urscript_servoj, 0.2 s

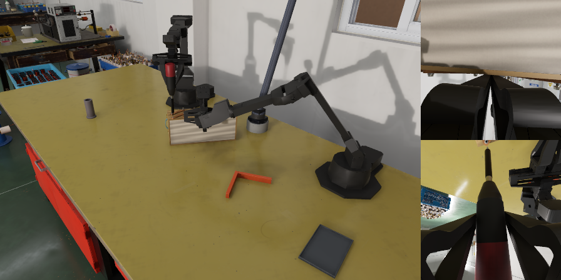R joints 47 -8 100 0 40 1, 381 -128 283, 51 54 -67, -73 69 0, 36. L joints 50 40 74 77 72 -109, 271 -75 135, -58 -75 -31, 79 -61 -1, 0. Camera 1002 781 664, -58 -64 -50, -74 67 1
servoj([0.8191, -0.1357, 1.7517, -0.0080, 0.6910, 0.0092]) # right
rq_move(117) # right
servoj([0.8721, 0.6970, 1.2891, 1.3498, 1.2580, -1.9099]) # left
rq_move(255) # left

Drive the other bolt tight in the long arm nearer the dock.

rq_move(155) # right
